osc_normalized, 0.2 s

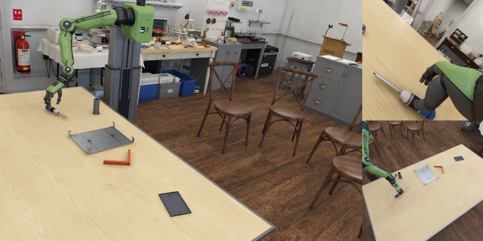R 154 -638 830, 0 -7 -100, 28 -96 7, 47, tips 15 19 124, 23 80 126, 6 81 125, -10 40 66. Base. Camera 2032 -1304 1657, -67 63 -40, 63 76 15

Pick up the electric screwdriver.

[-0.034, 0.009, -0.032, 0.013, -0.022, -0.037, -0.21, 0.000, 0.000, 0.000, 0.000, 0.000, 0.000, 0.000, 0.000, 0.000, 0.000, 0.000, 0.000, 0.000, 0.000, 0.000]
